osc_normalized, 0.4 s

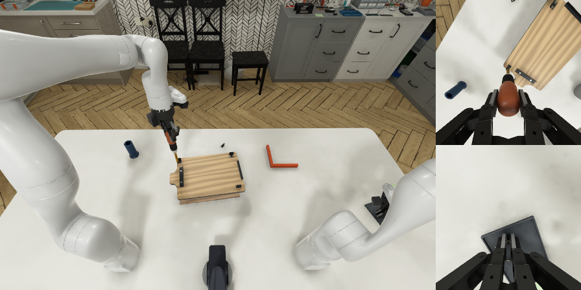R 203 -669 788, 0 0 -100, 99 -13 0, 6. L 421 176 1032, -2 -1 -100, -74 -67 2, 34. Camera -84 -1 1581, 63 -1 -77, -1 -100 0

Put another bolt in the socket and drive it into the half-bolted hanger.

[0.000, 0.000, 0.000, 0.000, 0.000, 0.000, 1.00, 0.000, -0.001, -0.019, 0.000, 0.000, 0.000, 0.99]
